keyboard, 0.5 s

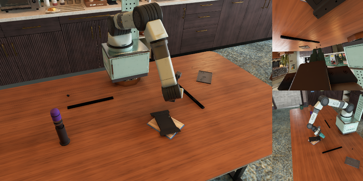R 198 635 836, 23 60 77, -96 3 26, 6. Camera 1505, 0 59 80, 100 1 0

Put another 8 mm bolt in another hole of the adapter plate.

> a29 f6 s34 i6 e20 l3 x6
